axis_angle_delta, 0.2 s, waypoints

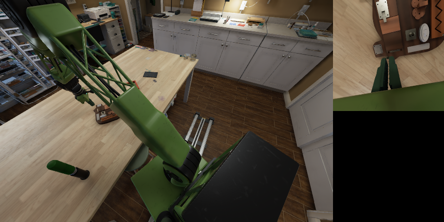R 811 199 58, -3 -16 -99, -98 21 -1, 6. Base. Camera -3 145 710, 48 -41 -78, -65 -76 0

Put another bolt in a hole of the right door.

position: -0.1 0.1 -2.5; gripper: 0.0
